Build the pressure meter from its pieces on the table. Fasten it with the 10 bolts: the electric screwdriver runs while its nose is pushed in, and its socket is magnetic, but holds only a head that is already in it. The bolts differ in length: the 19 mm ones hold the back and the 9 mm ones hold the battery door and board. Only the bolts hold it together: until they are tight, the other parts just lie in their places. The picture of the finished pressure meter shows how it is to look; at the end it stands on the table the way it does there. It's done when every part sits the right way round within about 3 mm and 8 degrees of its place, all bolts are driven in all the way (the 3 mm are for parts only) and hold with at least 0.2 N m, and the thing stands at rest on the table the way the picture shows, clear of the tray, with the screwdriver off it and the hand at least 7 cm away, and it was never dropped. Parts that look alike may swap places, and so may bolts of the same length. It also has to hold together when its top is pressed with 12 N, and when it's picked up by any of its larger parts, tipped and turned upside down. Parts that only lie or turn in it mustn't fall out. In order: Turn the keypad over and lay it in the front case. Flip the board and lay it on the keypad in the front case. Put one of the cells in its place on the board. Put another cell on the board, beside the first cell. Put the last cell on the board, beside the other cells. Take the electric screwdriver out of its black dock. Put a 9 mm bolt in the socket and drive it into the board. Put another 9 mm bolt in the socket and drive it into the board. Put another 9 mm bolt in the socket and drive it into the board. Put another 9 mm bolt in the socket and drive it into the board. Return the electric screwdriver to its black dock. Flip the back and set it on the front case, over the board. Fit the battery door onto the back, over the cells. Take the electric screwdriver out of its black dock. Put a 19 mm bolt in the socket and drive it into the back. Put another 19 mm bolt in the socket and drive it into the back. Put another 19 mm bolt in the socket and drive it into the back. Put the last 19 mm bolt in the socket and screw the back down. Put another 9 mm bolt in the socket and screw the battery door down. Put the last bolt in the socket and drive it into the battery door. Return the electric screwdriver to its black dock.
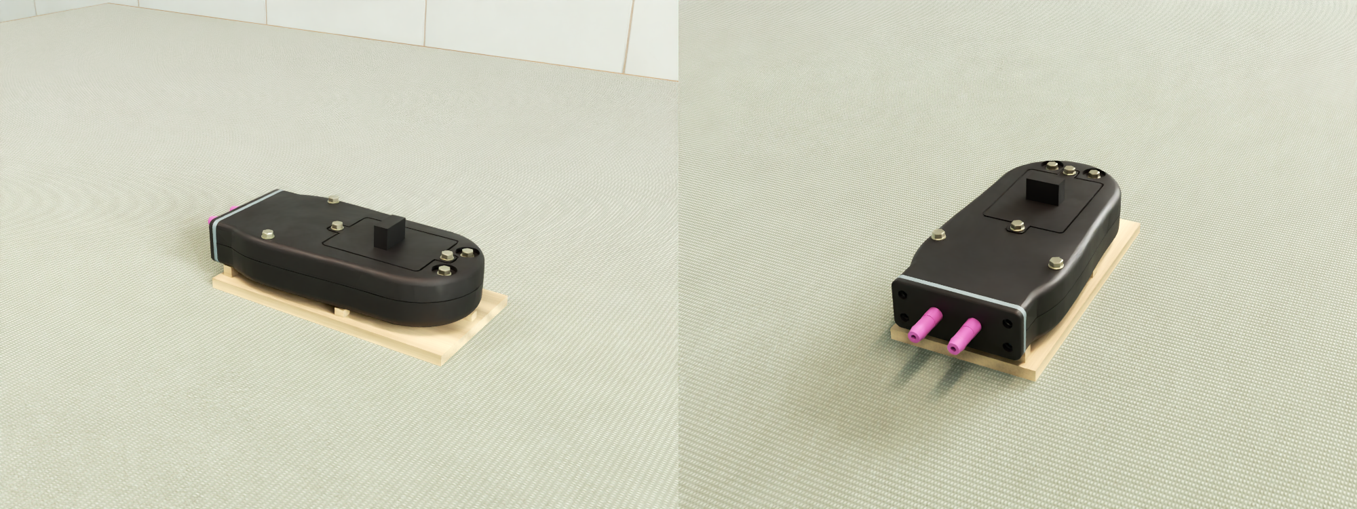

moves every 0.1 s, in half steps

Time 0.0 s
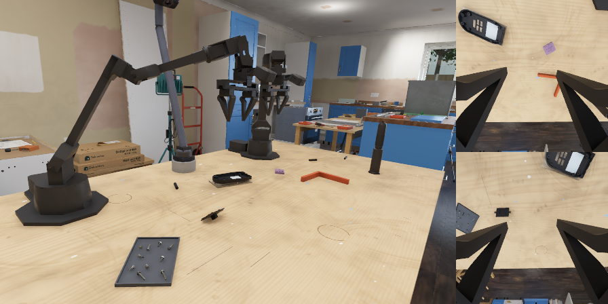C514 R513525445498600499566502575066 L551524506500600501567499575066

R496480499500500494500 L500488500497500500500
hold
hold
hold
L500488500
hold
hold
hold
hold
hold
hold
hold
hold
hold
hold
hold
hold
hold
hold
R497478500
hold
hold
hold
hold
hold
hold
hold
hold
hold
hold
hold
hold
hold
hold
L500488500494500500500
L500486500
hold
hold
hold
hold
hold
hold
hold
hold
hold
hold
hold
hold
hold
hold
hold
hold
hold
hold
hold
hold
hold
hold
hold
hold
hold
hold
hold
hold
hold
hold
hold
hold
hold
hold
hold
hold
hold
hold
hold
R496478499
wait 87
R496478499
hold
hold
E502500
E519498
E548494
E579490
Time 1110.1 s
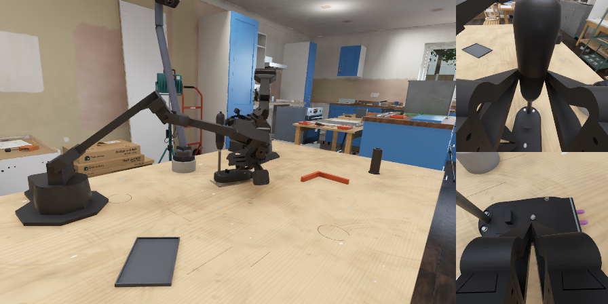C514 R518574484467566568589499545000 L500540479422535448444499583032

hold
hold
R496526490
R495530488491498502500
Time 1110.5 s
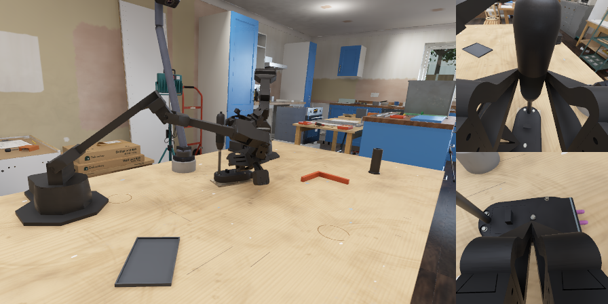C514 R518574484467566568589499545000 L500540479422534448444499583032

R494534487490498504500
R494538487
R494540487
R494540487488498505500
hold
hold
R494540487
hold
hold
hold
hold
L505552509510502491500
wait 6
L504540507509502492500
L503508503500502494500
L503478500495502497500
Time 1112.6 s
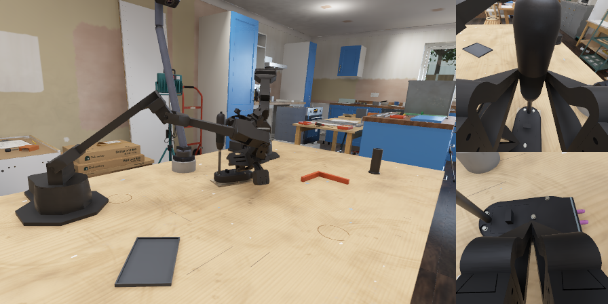C514 R518574484467566567589499545000 L500540479422534448444499583032

L501458499492502500500
L501438499490500501500
L499420499487500504500
L500404500486500505500
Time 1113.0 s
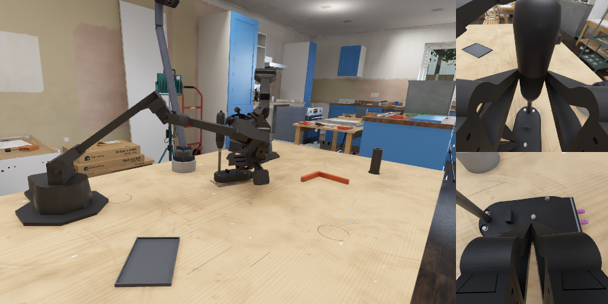C514 R518574484467566567589499545000 L500539479422535448444499583032

L499392501
L500386503
L498400504
R496526487491500502500 L500416503
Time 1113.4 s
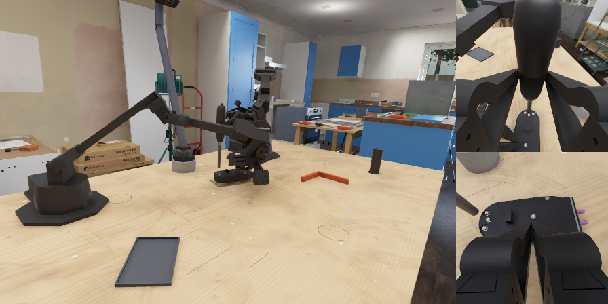C514 R518574484467566567589499545000 L500533479422534448444498583032

R502492490495500497500
R508462488496500493500
R512438484498500491500
R517426480499500490500
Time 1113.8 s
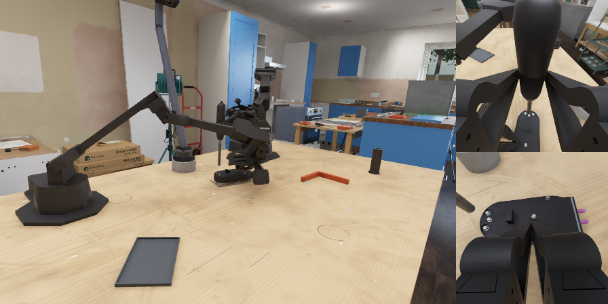C514 R518574484467567567589499545000 L500531479422534448444499583032

R521430476503500492500
R518434476 L503436500486498505500
R511428474503502489500 L513434496486496505500
R508422466498504486500 L528430489486492505500
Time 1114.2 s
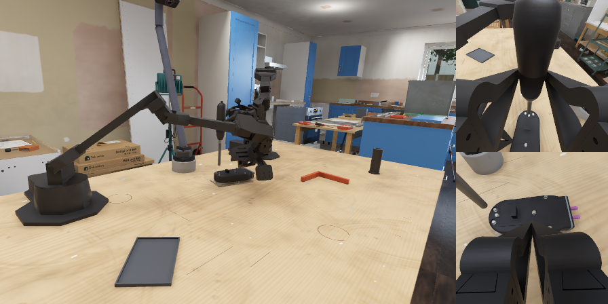C514 R519570479467567566589500545000 L500531479422534448444499583032

R506408449491508481500 L554426479486486505500
R503394428486512475500 L577420469484482503500
R497388406480516475500 L603414462481476503500
R491386390476518473500 L621412459481472503500
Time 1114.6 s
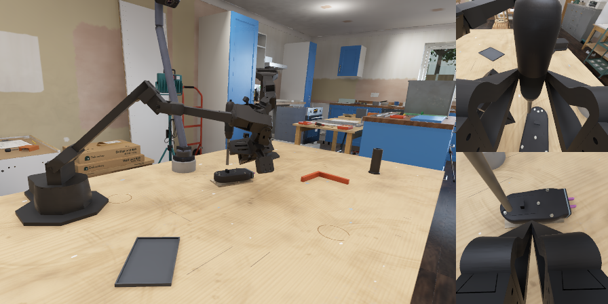C514 R519563470474573563591498541000 L510529474426533441438499578032

R483386381473518473500 L632410462481470503500
R471388378472518472500 L639410467483468502500
R460394377470518473500 L643408474482468500500
R450402378469518474500 L644406481483468499500
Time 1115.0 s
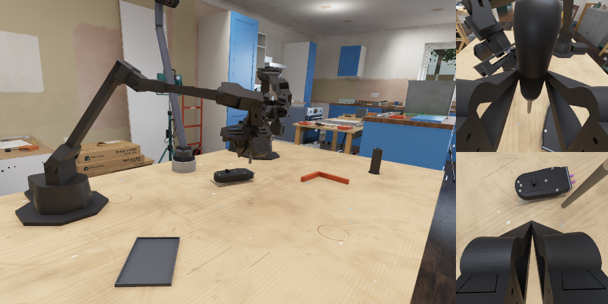C514 R516552452486584553594495533000 L530525468437532430426500567032

R442414378469518477500 L644406487483470499500
R433424377469518480500 L645408494482470498500
R426436378467518484500 L643408501482470498500
R420448378465518485500 L644408508483468496500
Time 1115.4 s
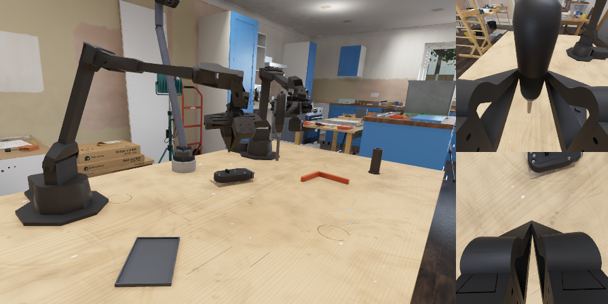C514 R508545436495591540596494526000 L550521465447531421417501556032

R413458382465518488500 L641406516483468496500
R407466384465518491500 L640406525482468495500
R403472388465516491500 L640406531483468493500
R401478395466516492500 L640410536483468493500
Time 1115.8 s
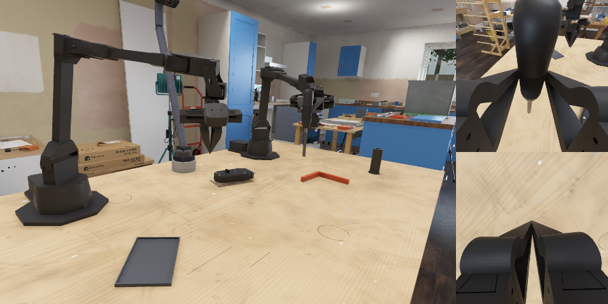C514 R496543418499597524598496518000 L572517466461530413409503541032

R403480407468514494500 L639418539486468494500
R415480423473510494500 L638430540488470495500
R432480445479508495500 L639446542492470497500
R454482463485504495500 L638458543493470498500
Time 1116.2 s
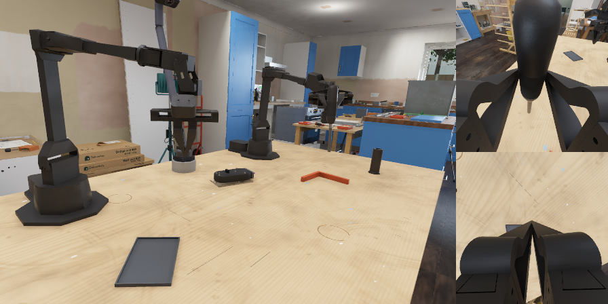C514 R481543403500600507599499511000 L596512472479529407403504524032

R474486480 L638468546496470498500
R489486491496502496500 L635474549497470500500
L633474556497470500500
L628472562497470500500
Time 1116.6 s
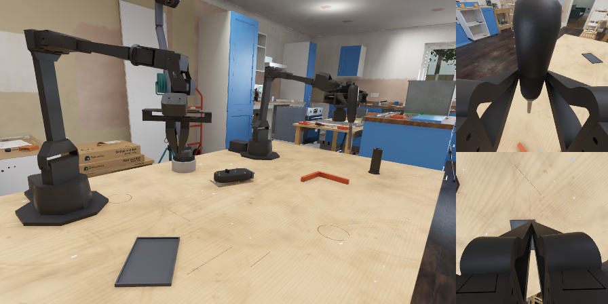C514 R478543401500600504600500510000 L614512478491529405401503510032

R497484500 L628472568497470500500
L626472572497470500500
L624472579496470498500
L621470585496470498500
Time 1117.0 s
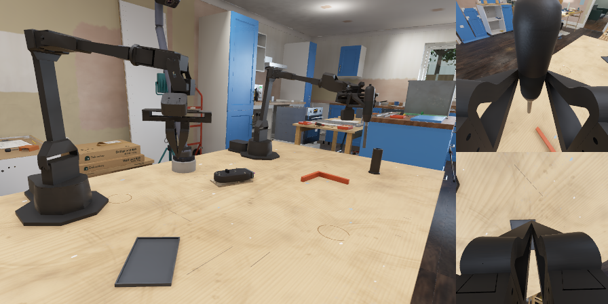C514 R478543401500600504600500510000 L636512489508531405400501492032

L618470590496470498500
L615472596497470500500
L611472600499470499500
L606472604497468497500
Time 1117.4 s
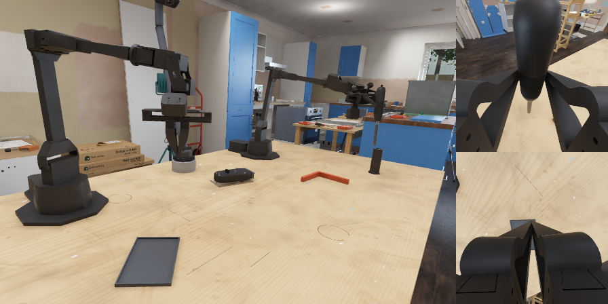C514 R478543401500600504600500510000 L654512503522532408403500476032

L600472609497468497500
L596472610497470497500
L590476610497470497500
L578482602497474497500
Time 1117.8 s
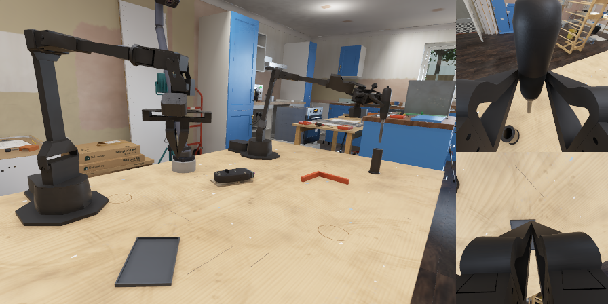C514 R478543401500600504600500510000 L668512520536533413408499461032

L560494586497478500500
L543502566497482500500
L527502543
L513500523496492498500
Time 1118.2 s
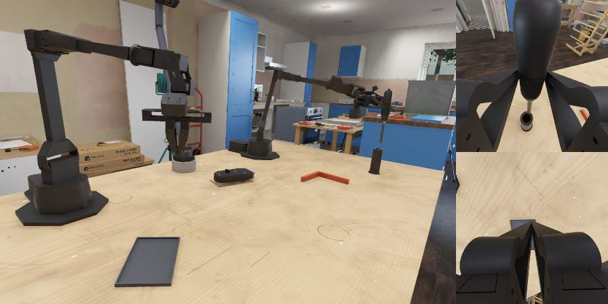C514 R478543401500600504600500510000 L676514530544534417412498453032

hold
hold
L501486504
hold
hold
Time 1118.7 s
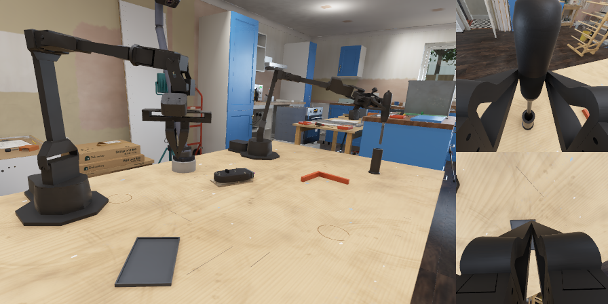C514 R478543401500600504600500510000 L677516532545534417413498451032

hold
hold
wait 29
L500484500
L500488500
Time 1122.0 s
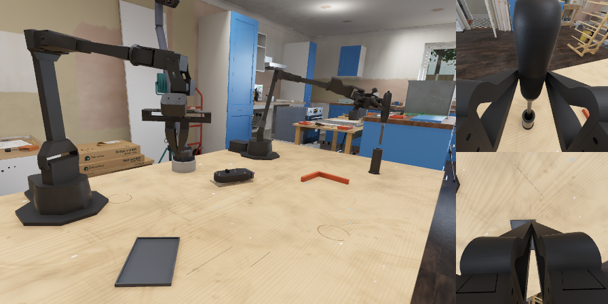C514 R478543401500600504600500510000 L677516532545534417413497451032

L500494497
L499502499499500499500
L499510499500500500500
L497518497
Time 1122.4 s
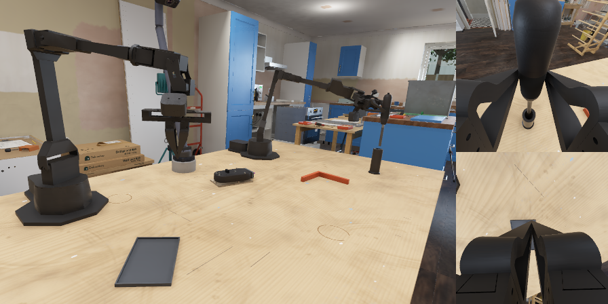C514 R478543401500600504600500510000 L677519532545535418413497451032

L499526499500500500500
L499532499500500500500
L499536499500498500500
L500542497500498500500
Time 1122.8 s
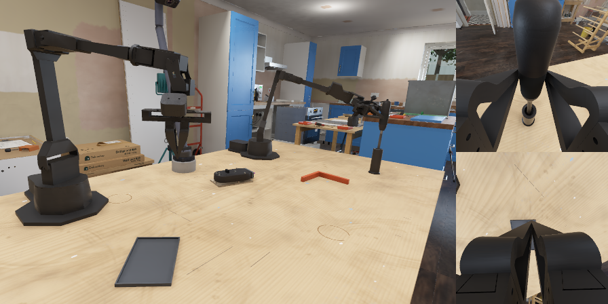C514 R478543401500600504600500510000 L677526533544537418413498451032

L500548497
L500554500499498499500
L500556503
L500556503
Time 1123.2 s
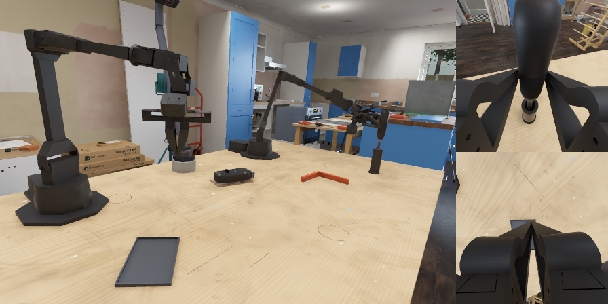C514 R478543401500600504600500510000 L677535533545537419413498451032

L500552503497498500500
L501542504
L501534504497496500500
L503524506
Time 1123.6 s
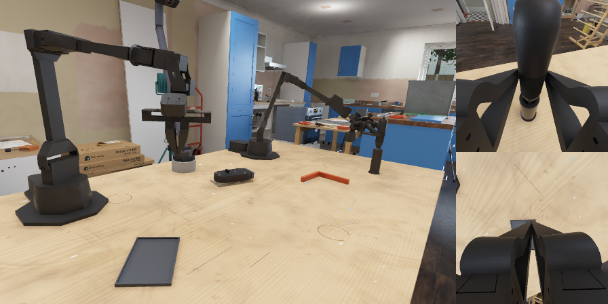C514 R478543401500600504600500510000 L676545533544538419413498451032

L503518506
L503510503
L503504503
L503502503
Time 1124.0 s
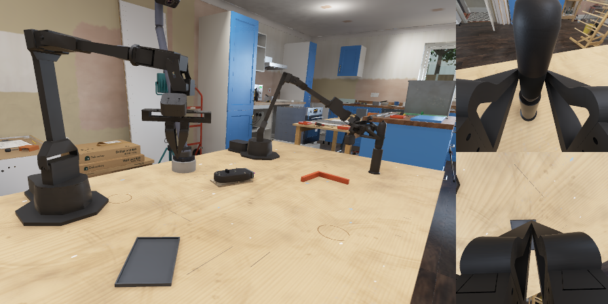C514 R478543401500600504600500510000 L677548533545537419413498451032

L503502503
hold
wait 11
L500492503
L501482501499500496500
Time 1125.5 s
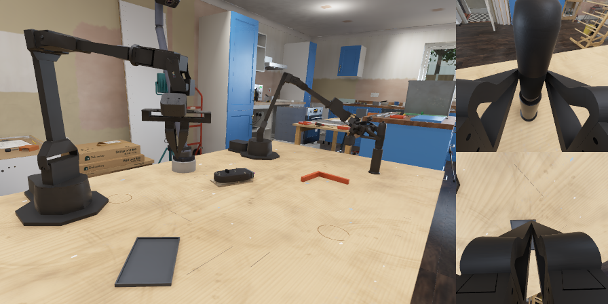C514 R478543401500600504600500510000 L677548533545537419413498451032

L500474500500500494524
hold
hold
L501472499497500494500
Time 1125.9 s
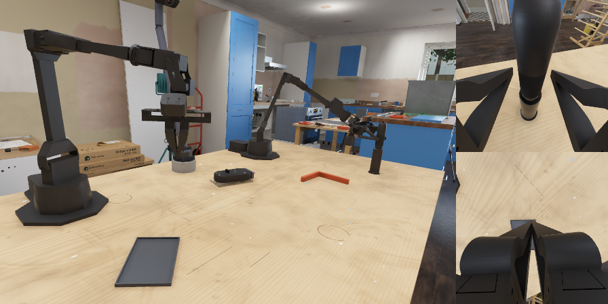C514 R478543401500600504600500510000 L677548533545537419413498451055

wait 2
L500468500
L496464504
L491458511
L486456518
L483450529498500491500
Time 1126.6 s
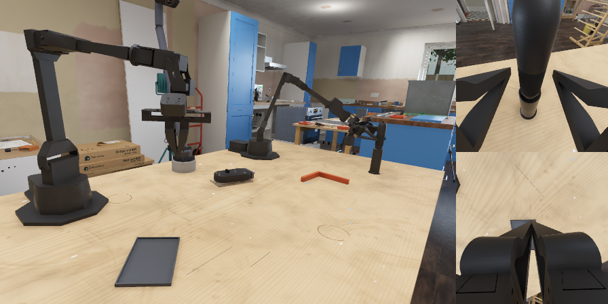C514 R478543401500600504600500510000 L676549534545538419413497451056

L477442540
L473438551
L467434562
L462434566
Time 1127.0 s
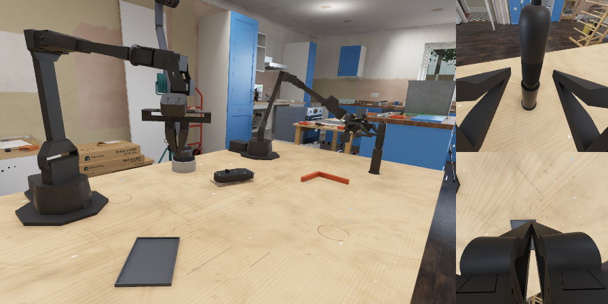C514 R478543401500600504600500510000 L673545540545537419413498451056

L461436564
L461442556499500493500
L468448545
L477456531
